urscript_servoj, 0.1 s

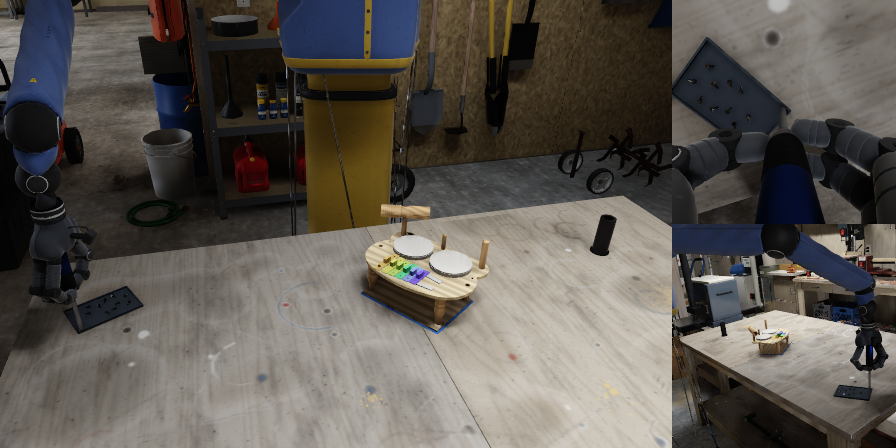R joints 86 48 -119 68 -59 8 122, 853 -570 103, 2 -1 -100, 99 -15 2, 14, tips 0 -21 158, 15 15 159, -15 15 159. Torso joints 870. Base. Camera 1749 16 793, -87 -3 -50, -4 100 0
servoj([1.5078, 0.8347, -2.0711, 1.1842, -1.0288, 0.1313, 2.1256])
rq_move(232)
set_thumb([0.000, -0.021, 0.158])
set_index([0.015, 0.015, 0.159])
set_middle([-0.015, 0.015, 0.159])
set_torso([0.870])
set_base([0.000, 0.000, 0.0000])

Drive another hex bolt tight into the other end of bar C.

servoj([1.5081, 0.8430, -2.0666, 1.1959, -1.0239, 0.1226, 2.1362])
rq_move(254)
set_thumb([0.000, -0.004, 0.148])
set_index([0.015, 0.001, 0.150])
set_middle([-0.015, 0.002, 0.152])
